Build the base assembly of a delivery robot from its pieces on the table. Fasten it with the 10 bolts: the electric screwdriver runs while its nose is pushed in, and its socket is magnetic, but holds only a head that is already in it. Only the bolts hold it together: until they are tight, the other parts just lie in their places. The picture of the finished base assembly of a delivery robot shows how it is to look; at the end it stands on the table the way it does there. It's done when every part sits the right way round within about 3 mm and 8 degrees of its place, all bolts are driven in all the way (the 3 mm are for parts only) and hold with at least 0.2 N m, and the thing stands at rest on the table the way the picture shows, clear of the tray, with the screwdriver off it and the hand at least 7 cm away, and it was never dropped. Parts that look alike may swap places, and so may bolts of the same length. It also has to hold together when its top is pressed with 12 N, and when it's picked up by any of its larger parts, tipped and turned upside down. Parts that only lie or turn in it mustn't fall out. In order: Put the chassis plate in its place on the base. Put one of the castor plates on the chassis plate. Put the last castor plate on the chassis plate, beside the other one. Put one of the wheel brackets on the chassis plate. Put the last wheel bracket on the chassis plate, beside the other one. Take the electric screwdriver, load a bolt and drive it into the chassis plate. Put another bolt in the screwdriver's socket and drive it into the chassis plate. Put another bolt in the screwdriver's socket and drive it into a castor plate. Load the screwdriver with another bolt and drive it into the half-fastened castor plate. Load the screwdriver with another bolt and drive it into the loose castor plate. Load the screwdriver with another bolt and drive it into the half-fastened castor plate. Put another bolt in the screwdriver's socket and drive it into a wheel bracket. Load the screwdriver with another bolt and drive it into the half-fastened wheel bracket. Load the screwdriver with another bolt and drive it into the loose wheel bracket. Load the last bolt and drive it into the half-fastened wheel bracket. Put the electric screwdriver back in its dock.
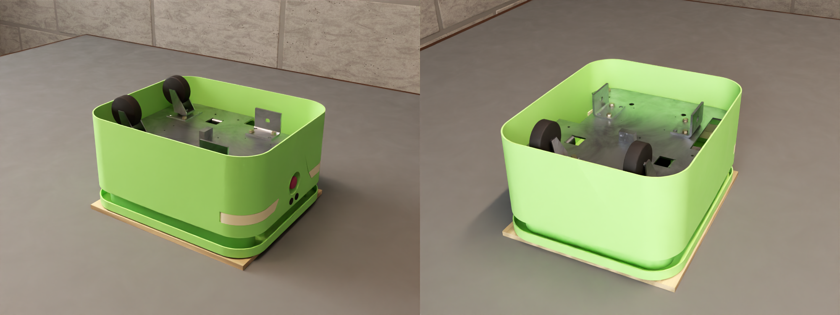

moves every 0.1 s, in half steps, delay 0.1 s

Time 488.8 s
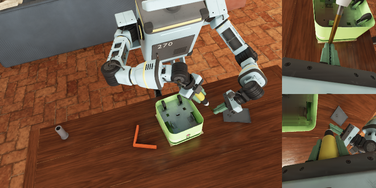C550 R547711402549587502563463568036e446673420 L566745404426567495494500600002e625724480

hold
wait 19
L500500500500500500514
L500500500500500500512
hold
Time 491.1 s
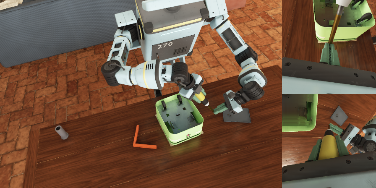C550 R547711402549587502563463568036e446673420 L566745404426567495494500600002e625724480

hold
R498494501 L503498501
R489480499 L516488503
R480466498500500506500 L530478503496504499500
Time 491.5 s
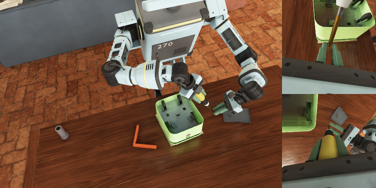C550 R547711402549587502563463568036e446673420 L567745404426567495494500600014e625724480

R473462496500500525500 L535484505480520492500e522478503
R473464496498500547500 L537500509465536484500
R477466495497500556500 L531510511458544480500
R479474492497500556500e581438509 L525516511458546480500
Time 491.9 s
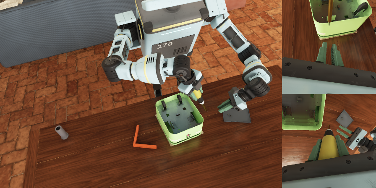C550 R542704402532595502569476569036e451664420 L574742405430571496509515599014e629720481

R480490490498500540500 L520514508460548481500
R482510489499500523500 L515514508462550481500
R487538492500500513500 L515516508464550480500
R497544497 L517510507465552482500
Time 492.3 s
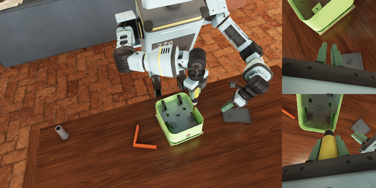C550 R538703400501600500572499569036e463657422 L578746407440580497546538580014e631718482

R500542500 L517512507467552481500
R500530500 L515512508467554481500
R500514500 L515510508469556483500
L515512508473556481500
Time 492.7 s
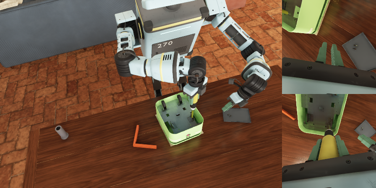C550 R537711399499600500572501569036e463661421 L582748409451587496578546543014e633716482

L515512508475556481500
L515510508475558483500
L515510506477558482500
L515512508479558482500
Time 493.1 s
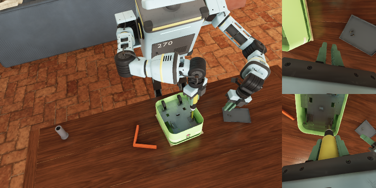C550 R537712399499600500572500569036e463662421 L585751410462593497593537496014e634714482

L517512507481560481500
L517510507484562482500
L517510507486562483500
L517512507488560483500
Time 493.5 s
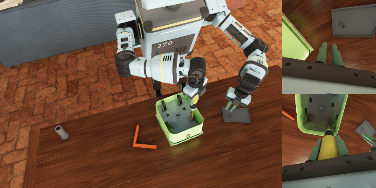C550 R537712399499600500572500569036e463661421 L589753412475597498584521450014e635712481

L517512507490562482500
L518514509492562482500
L518516511494562481500e511488494
Re500494500 L520518510496560482500
